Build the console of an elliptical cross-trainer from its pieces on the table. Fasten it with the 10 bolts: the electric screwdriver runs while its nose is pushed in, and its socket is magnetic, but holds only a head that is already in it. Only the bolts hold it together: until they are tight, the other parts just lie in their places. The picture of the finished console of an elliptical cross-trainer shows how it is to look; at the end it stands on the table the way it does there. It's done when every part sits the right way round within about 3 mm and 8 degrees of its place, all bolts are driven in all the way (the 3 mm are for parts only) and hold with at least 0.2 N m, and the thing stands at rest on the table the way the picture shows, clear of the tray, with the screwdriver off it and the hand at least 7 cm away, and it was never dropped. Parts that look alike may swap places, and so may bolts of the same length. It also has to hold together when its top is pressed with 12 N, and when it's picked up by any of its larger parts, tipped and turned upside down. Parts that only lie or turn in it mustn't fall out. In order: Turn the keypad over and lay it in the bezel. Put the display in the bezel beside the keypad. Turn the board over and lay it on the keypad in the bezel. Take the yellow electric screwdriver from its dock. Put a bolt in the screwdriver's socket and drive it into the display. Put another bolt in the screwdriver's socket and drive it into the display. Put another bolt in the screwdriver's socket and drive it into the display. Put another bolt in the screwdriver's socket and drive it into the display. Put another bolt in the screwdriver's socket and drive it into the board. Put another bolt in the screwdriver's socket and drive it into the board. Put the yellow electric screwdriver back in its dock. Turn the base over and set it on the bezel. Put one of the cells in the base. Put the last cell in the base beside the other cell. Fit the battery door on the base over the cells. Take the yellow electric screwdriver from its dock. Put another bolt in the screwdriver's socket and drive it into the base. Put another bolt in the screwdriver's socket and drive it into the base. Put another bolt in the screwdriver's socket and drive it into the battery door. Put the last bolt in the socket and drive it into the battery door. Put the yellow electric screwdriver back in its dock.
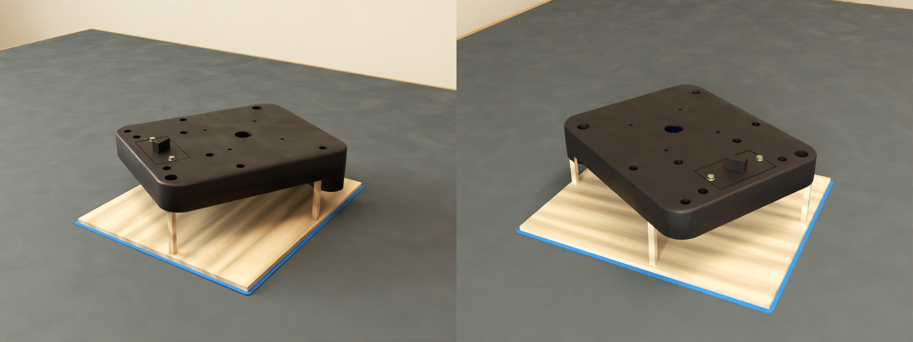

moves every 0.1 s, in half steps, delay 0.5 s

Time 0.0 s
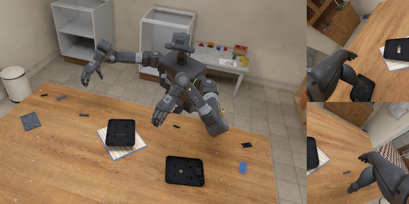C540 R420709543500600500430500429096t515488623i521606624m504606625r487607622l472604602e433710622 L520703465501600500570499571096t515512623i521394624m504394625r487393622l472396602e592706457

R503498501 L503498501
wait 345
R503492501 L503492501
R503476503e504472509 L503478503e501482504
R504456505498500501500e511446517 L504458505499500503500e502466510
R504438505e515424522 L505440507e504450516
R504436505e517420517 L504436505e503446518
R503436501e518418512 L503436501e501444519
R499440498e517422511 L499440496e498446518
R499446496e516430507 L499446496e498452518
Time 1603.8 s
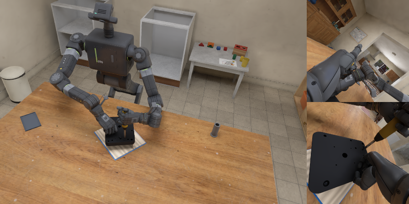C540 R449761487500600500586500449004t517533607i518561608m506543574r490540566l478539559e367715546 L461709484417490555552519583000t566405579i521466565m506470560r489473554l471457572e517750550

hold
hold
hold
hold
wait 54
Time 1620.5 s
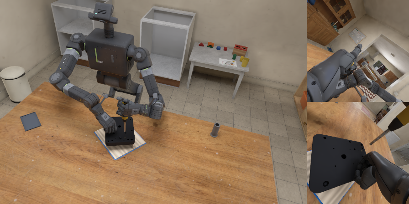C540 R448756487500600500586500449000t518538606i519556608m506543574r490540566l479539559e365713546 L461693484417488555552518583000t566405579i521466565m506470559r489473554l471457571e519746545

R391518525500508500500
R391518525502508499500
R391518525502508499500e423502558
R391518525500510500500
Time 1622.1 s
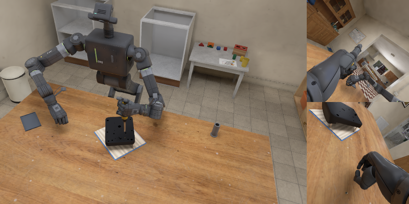C540 R370764506500600500573500431000t518538606i519556608m506543574r490540566l479539559e312714589 L461693484417489555552518583000t566405579i521466565m506470559r489473554l471457571e519746545

R498516501
R501506502
R501500502500500500500
hold
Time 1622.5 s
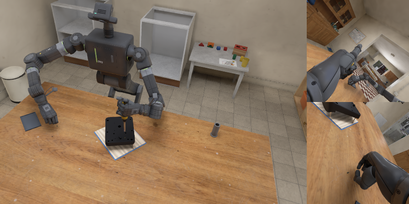C540 R357770509500600499570500429000t518538606i519556608m506543574r490540566l479539559e309714595 L461693484417489555552518583000t566405579i521466565m506470559r489473554l471457571e519746545

hold
hold
R501496502
hold
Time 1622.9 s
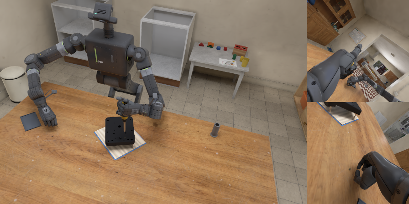C540 R357773509500600499570500429000t518538606i519556608m506543574r490540566l479539559e309715595 L461693484417488555552518583000t566405579i521466565m506470559r489473554l471457571e519746545

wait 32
R501502502t500505500i501495500
R502508501
R502516501
R502520501t501504497i501495497m500500499
R501522502t502511493i502489492m500500497r500501498l500500498
R502522501t503518487i504483487r500500497
R503518503t503520486i504481485m500500497r500500497l500500497
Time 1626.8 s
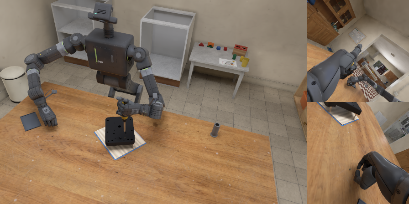C540 R357773509500600500570500428000t518540606i519554608m506543574r490540566l479539559e310715595 L461693484417489555552518583000t566405579i521466565m506470559r489473554l471457571e519746545

R509512508m500500497r500500497
R512508511m500500497r500500497l501501498
R515504514m500500497r500500497l501501498
R513498515m500500497r500501497l500501498
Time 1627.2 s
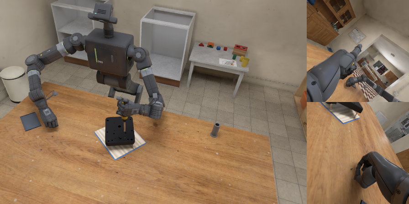C540 R357777509500600500570500429000t518541606i519552608m506543572r490540565l479539558e311717595 L461693484417489555552518583000t566405579i521466565m506470559r489473554l471457571e519746545

R507494510m500500497r500501497l500500498
R504490505t504519486m500500497l500500498
R498484501r500501498l500501498
R497478497m500501498
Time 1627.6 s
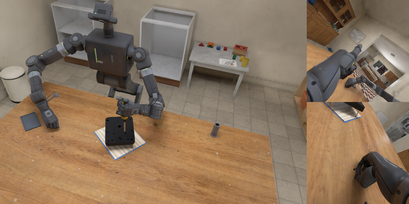C540 R359780510500600500570500429000t517543606i519551607m507543568r490540561l479540555e311718596 L461693484417489555552518583000t566405579i521466565m506470559r489473554l471457571e519746545

R495476497r500501499l500501499
R496476499m500501499r500501499
R496476499
R498476499
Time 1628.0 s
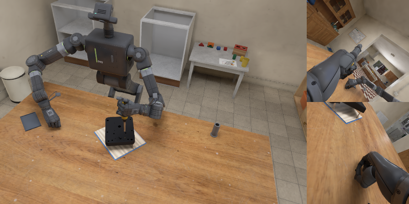C540 R360779511500600500570500429000t517543606i519551607m507543565r490541558l479540553e310718596 L461693484417489555552518583000t566405579i521466565m506470559r489473554l471457571e519746545

R498476499
R498480499
R498488501
hold
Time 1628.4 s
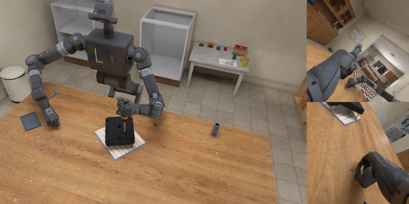C540 R359775511500600500570500429000t517543606i519551607m507545563r490542556l478542551e310716596 L461693484417488555552518583000t566405579i521466565m506470559r489473554l471457571e519746545

hold
hold
hold
hold
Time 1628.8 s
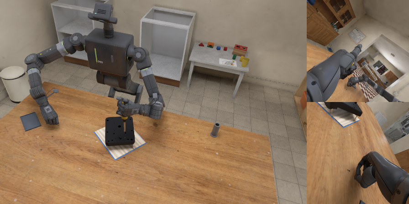C540 R359771510500600500570500429000t517543606i519551607m507545563r490542556l478542551e309715596 L461693484417488555552518583000t566405579i521466565m506470559r489473554l471457571e519746545

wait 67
R501498502i504482486
R504502507500502500500t503513491i503488491m500500502r500500502l500499501
R508508514t501501497i500499497m500499507r500499504l501498503
R511510518502502499500t500492501i499508500m500499507r500499506l501498507e496496507
R508508514500502500500t500492502i499509501r500499504
R504502507500502500500t500493502m500500502
Rm500500502r500500502l500500502
Rm500500502
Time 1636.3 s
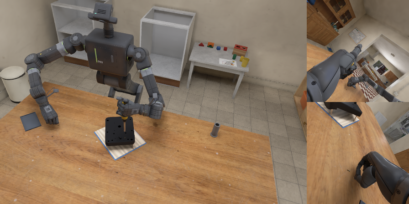C540 R359772511500600500569500428000t517542605i519551607m507544566r490542558l479540553e309715596 L461693484417488555552518583000t566405579i521466565m506470559r489473554l471457571e519746545

Rm500500502r500500502
Rm500500502r500500502
Rm500500502
Rr500499501
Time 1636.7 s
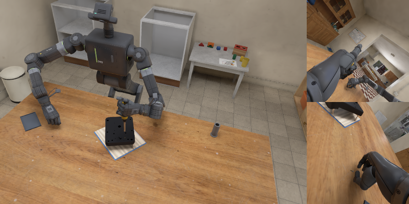C540 R360774513500600500569500427003t518534606i518560608m507543571r490541563l479539559e309715597 L461693484417488555552518583000t566405579i521466565m506470559r489473554l471457571e519746545

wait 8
R503502503
R504506505
R506510507
R506510505
R506512505
R504510505
R504510507
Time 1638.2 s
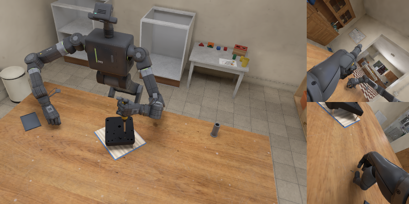C540 R361774513500600500569500427004t518534606i518560608m507543574r490540566l479539559e309715597 L461693484417489555552518583000t566405579i521466565m506470559r489473554l471457571e519746545

R504510505
R501510504
R501510502
R501510502
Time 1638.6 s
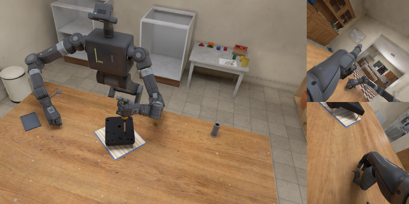C540 R362776514500600500569500427004t518534606i518560608m507543574r490540566l479539559e309716597 L461693484417488555552518583000t566405579i521466565m506470559r489473554l471457571e519746545

R501512502
R501512502
R501510502
hold
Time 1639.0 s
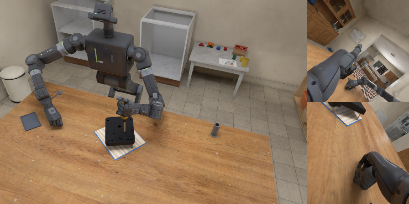C540 R362779514500600500569500427004t518534606i518560608m507543574r490540566l479539559e310717597 L461693484417489555552518583000t566405579i521466565m506470559r489473554l471457571e519746545

R501498502
hold
hold
hold
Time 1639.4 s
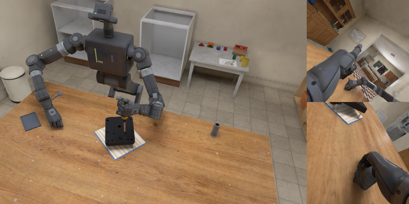C540 R362781514500600500569500427004t518534606i518560608m507543574r490540566l479539559e310718597 L461693484417489555552518583000t566405579i521466565m506470559r489473554l471457571e519746545

hold
Ri499500501
hold
R499498502
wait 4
Rt500503500i500496500
Rt500505500i501495500
Rt500504500i501495500
Ri501495500
Rt500501500i500495500
Rt500501500
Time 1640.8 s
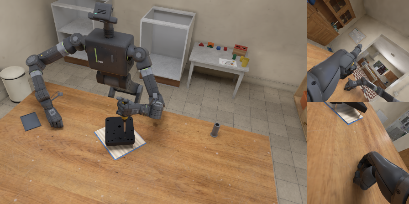C540 R362781514500600500569500427003t518534606i518560608m507543574r490540566l479539559e310718597 L461693484417488555552518583000t566405579i521466565m506470559r489473554l471457571e519746545

Rt500503500
Rt500504500
Rt500500499i500499499
R501496502t500502498i501496498m500500499r500500499l500500499
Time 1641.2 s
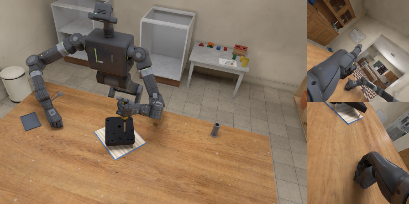C540 R362781514500600500569500427000t518538606i519553608m507543574r490540566l479539559e310718597 L461693484417488555552518583000t566405579i521466565m506470559r489473554l471457571e519746545

R501494502t500504497i501494496m500500497r500500497l500500497
R501490502
R501490502t501505497m500500497r500500497l501500497
R501492502m500500497r500500497
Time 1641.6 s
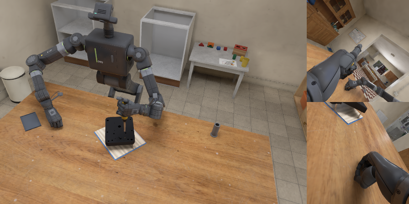C540 R362781514500600500569500427000t518540607i519553609m507543574r490540566l479539559e310718597 L461693484417488555552518583000t566405579i521466565m506470559r489473554l471457571e519746545

Rm500500497l500501498
Rm500500497r500500497l500500498
Rm500500497l500500498
Rm500500497r500501497l500501498
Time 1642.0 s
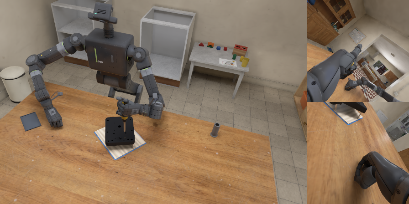C540 R362780514500600500569500427000t518539606i519552608m507543571r491540562l479539556e310718597 L461693484417488555552518583000t566405579i521466565m506470559r489473554l471457571e519746545

Rm500500497l500501498
Rr499501498
Rm500501498r499501499l500501499
hold
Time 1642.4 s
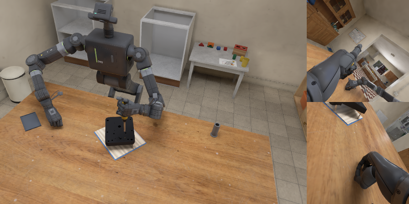C540 R362780514500600500569500427000t518539606i519552608m507544567r491540559l479540554e310718598 L461693484417488555552518583000t566405579i521466565m506470559r489473554l471457571e519746545

Rt501508496i502491495r500502500
Rt502515491i503485490m499500501r500501501l500500501
R499494502t503520486i505481485r500501500 L497496503499500498500
R499486502t503521485l500500499 L490492507503498497500
R499472502498500501500m500501499l500500499 L478486511507498496500
R503458503494496500500i505481484r500500499 L463478517512496492500
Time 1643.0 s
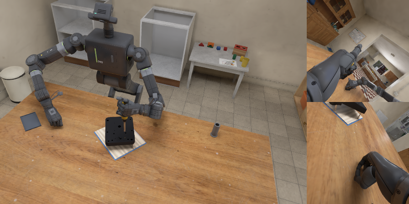C540 R362780514500600500569500427000t518539606i519552608m507545563r490542557l478542551e310718597 L461693484417488555552518583000t566405579i521466565m506470559r489473554l471457571e519746545

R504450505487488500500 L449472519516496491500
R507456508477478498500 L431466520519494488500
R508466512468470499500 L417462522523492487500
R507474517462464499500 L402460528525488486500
